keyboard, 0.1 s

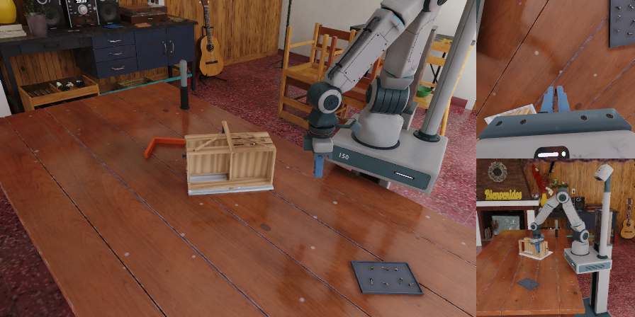R 252 526 811, 10 100 -1, -6 0 -100, 6. Base. Camera 679, 2 52 85, 100 -4 0

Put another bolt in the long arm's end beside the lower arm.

> a14 r8 w16 q2 j4 x2
